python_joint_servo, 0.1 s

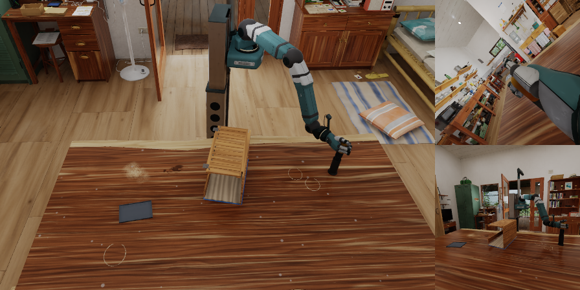R joints 45 87 64 -61 90, 634 -532 186, 99 -15 1, -15 -99 0, 0, tips 66 95 79, 22 50 84, 5 47 82. Torso joints 756. Base. Camera 157 -1765 1282, -11 72 -69, 99 15 1
arm.servo_j([0.791, 1.515, 1.112, -1.063, 1.577])
arm.gripper.move(0.000)
arm.move_thumb(0.066, 0.095, 0.079)
arm.move_index(0.022, 0.050, 0.084)
arm.move_middle(0.005, 0.047, 0.082)
torso.move(0.756)
base.move(0.000, 0.000, 0.000)

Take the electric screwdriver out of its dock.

arm.servo_j([0.792, 1.507, 1.124, -1.060, 1.571])
arm.move_thumb(0.064, 0.096, 0.080)
arm.move_index(0.022, 0.048, 0.078)
arm.move_middle(0.005, 0.046, 0.075)
